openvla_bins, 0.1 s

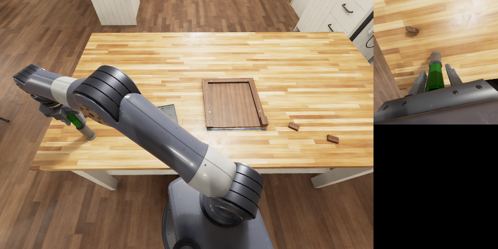R -445 -13 694, -1 52 85, 99 -13 8, 50. Base. Camera 1480, 0 -51 -86

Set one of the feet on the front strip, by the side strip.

128 126 125 128 128 128 115 128 128 128
